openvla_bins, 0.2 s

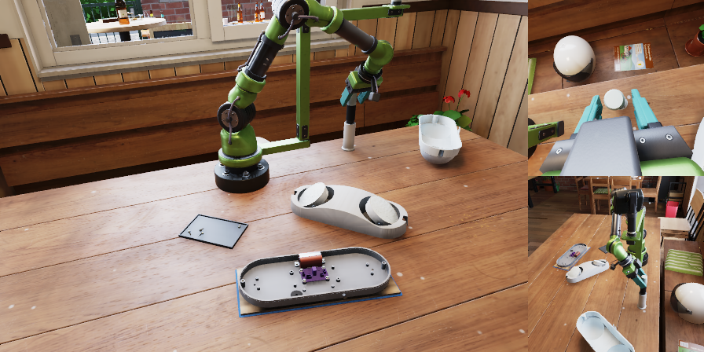R 296 -254 1202, -15 41 90, 95 -18 24, 55. Camera 556, -5 -87 -49

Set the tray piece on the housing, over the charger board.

132 125 96 126 132 137 245
